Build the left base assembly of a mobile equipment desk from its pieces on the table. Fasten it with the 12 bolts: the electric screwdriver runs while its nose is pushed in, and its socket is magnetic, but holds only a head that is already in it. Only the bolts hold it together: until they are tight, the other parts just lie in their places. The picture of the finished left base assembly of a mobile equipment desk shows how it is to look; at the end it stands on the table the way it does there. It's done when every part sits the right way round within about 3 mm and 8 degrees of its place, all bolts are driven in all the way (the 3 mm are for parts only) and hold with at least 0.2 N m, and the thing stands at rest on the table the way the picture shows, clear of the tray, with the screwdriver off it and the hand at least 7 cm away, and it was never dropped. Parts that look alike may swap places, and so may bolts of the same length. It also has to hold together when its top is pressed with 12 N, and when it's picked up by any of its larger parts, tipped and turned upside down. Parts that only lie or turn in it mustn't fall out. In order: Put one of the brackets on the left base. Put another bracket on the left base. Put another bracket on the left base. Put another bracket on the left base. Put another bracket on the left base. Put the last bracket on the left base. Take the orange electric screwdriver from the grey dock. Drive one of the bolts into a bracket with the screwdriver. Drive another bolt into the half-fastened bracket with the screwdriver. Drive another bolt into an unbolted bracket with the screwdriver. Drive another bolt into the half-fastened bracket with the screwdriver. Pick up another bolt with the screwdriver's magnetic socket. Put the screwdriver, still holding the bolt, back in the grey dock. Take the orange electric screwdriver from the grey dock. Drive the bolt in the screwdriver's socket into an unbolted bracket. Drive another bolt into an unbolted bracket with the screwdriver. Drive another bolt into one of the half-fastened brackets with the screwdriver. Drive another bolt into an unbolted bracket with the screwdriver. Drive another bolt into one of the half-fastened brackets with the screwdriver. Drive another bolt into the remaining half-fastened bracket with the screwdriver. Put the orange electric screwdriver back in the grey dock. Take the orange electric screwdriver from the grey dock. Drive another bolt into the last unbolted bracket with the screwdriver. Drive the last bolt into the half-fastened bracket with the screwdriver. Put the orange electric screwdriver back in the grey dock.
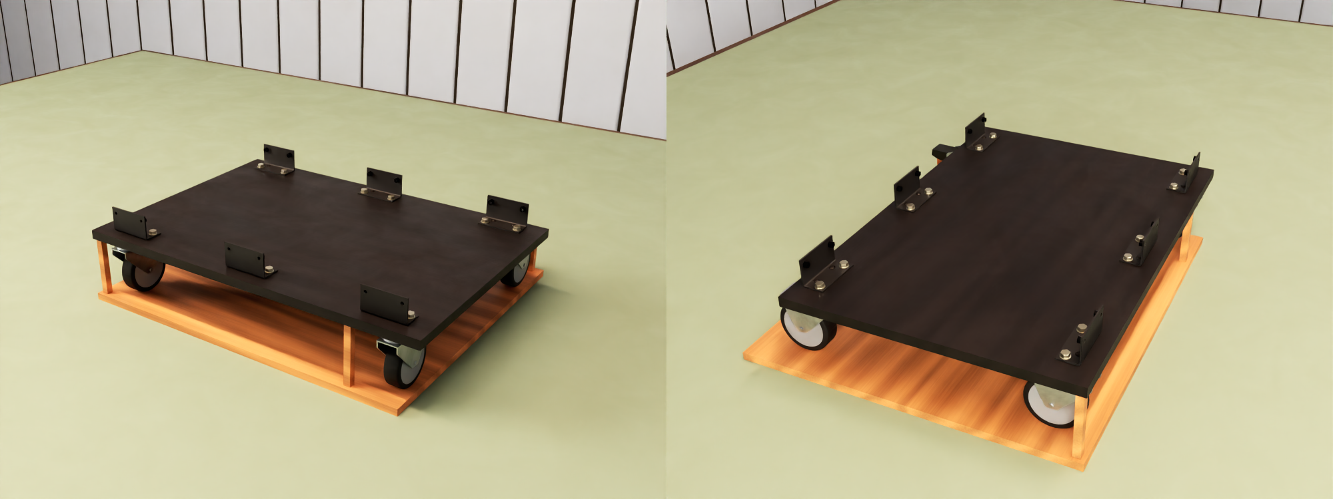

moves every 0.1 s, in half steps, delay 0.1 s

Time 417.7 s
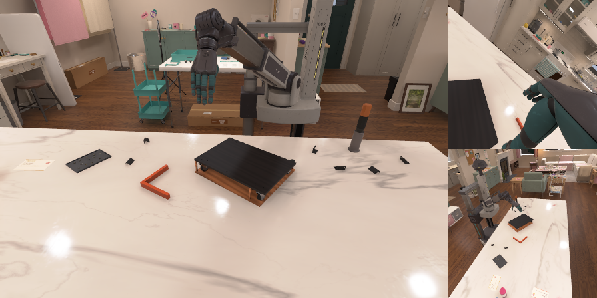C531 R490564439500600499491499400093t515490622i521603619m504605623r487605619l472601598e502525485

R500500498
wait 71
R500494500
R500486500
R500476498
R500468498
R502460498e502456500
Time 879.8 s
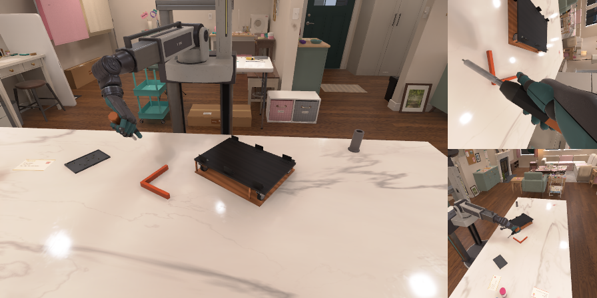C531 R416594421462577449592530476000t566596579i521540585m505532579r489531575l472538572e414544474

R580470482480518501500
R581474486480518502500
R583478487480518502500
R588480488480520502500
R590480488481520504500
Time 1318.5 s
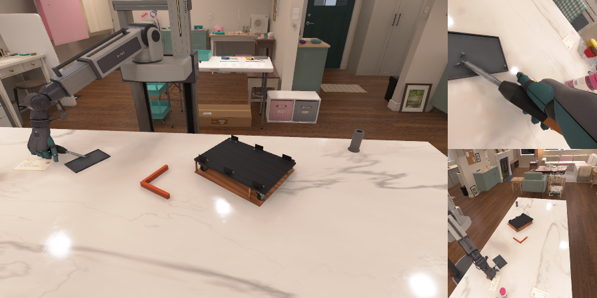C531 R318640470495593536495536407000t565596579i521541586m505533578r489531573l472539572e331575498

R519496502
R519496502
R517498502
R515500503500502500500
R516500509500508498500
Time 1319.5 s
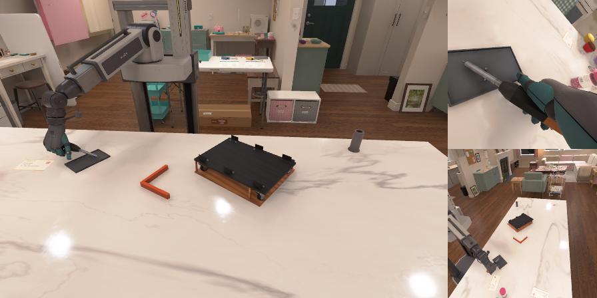C531 R332640475500593536483536408000t565596579i521541586m505533578r489531573l472539572e344574503

R527498510500510498500
R519500504500508498500
R513502501
hold
hold
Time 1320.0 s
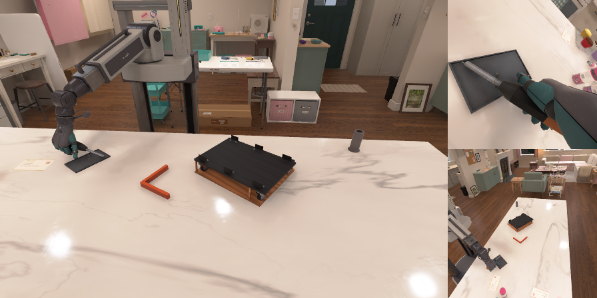C531 R338640478502593536476536410000t565596579i521541586m505533578r489531573l472539572e350574506

R500498498500502500500
R501500496
hold
hold
R498496498
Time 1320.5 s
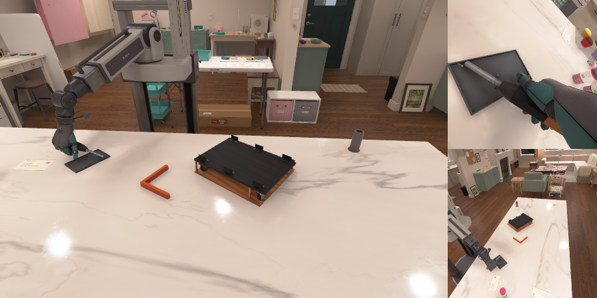C531 R338640477503593536475536410000t565596579i521541586m505533578r489531573l472539572e351574506

R496492499
R490492490500492500500
R483492471500478500500
R482492455500468498500
R485492450500464498500
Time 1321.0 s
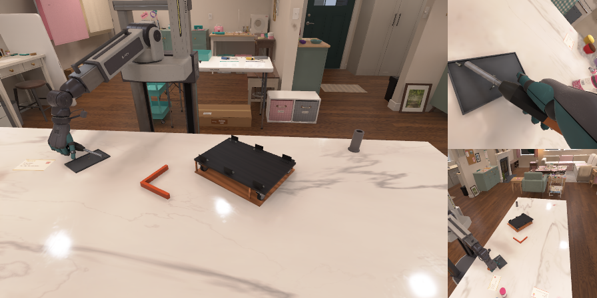C531 R336639473498593536485536408000t565596579i521541586m505533578r489531573l472539572e348573503

R488492449500462500500
R492492446500462500500
R493492452498466500500
R495492462498474498500
R499494476500484498500
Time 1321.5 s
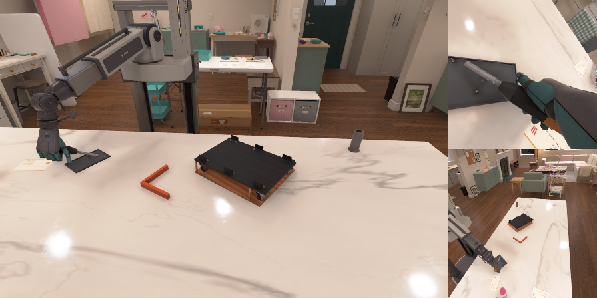C531 R333637460486593534517536408000t565596579i521541586m505533578r489531573l472539572e342573490

hold
hold
hold
hold
hold
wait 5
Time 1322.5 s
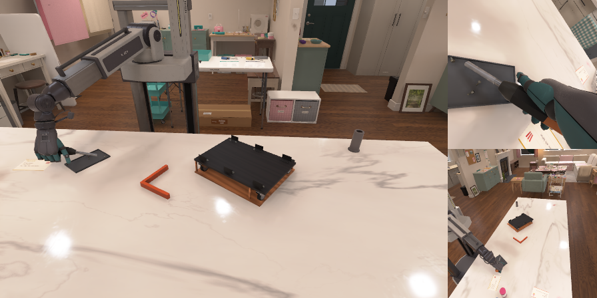C531 R333636458485593533521536409000t565596579i521541586m505533578r489531573l472539572e341572487

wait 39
R498498502500502500500
R498496511500506500500
R498496525500516500500
R498494544500528500500
R498494554500536500500
R501496557500538500500
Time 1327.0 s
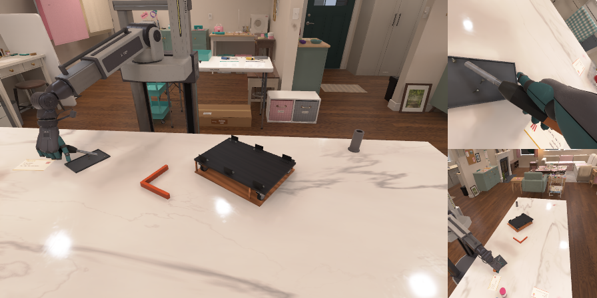C531 R332636464489593535509536407000t565596579i521541586m505533578r489531573l472539572e342572493

R505498556502538500500
R506498554502536500500
R507498550500534500500
R508498545500532500500
R507500531502522500500
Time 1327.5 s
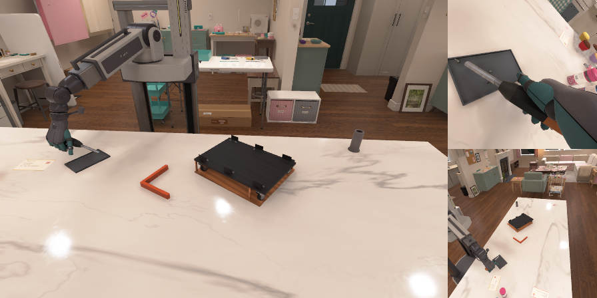C531 R334636479502593536477536409000t565596579i521541586m505533578r489531573l472539572e347571508

R503500514502510500500
hold
hold
hold
hold
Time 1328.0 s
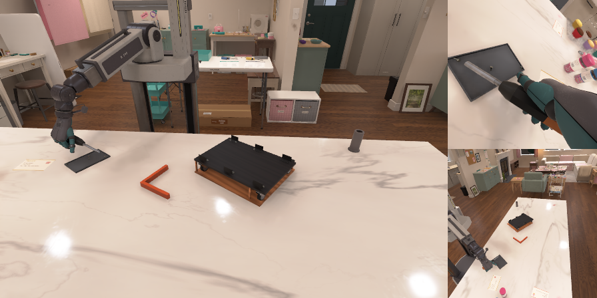C531 R335636484506593536467536413000t565596579i521541586m505533578r489531573l472539572e349570512

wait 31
R503504497
R511512493
R515516493
R517518494
R516512496
